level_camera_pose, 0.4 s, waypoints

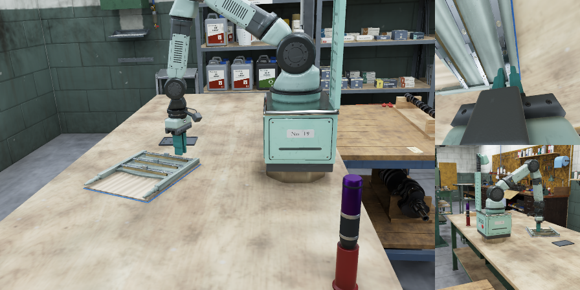R -151 469 1293, 0 100 0, 46 0 89, 14. Camera 1284, -2 33 94, 100 5 0
R462617573500600500546500589014

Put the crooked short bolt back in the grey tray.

R463619573501600499538500593014
